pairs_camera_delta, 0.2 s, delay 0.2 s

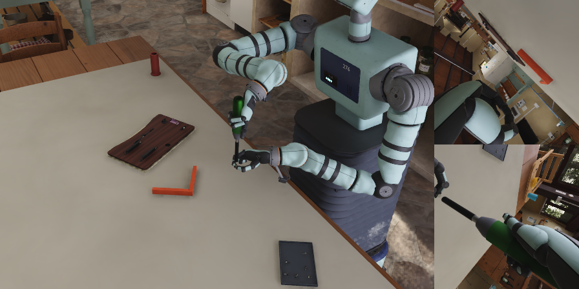R 19 -64 1307, -88 37 30, 8 73 -68, 0, tips 57 80 66, 17 30 72, 4 21 57. L 55 71 1406, -77 43 -48, 64 50 -58, 0, tips 15 -33 90, 16 -43 92, 6 -36 60. Base. Camera 1003, 0 -80 -59

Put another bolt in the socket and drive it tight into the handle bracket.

R: position x=+0 y=+4 z=+3 rotation rx=+0.0 ry=+0.1 rz=-0.2 thumb thumb_x=-3 thumb_y=+0 thumb_z=+2 index index_x=+0 index_y=-1 index_z=-7 middle middle_x=+0 middle_y=+4 middle_z=-7 | L: position x=+0 y=+0 z=+0 grip=+1 thumb thumb_x=+0 thumb_y=-1 thumb_z=+0 index index_x=+0 index_y=+2 index_z=-1 middle middle_x=+0 middle_y=+0 middle_z=+0 | base forward=+0 left=+0 turn_left=+0.0
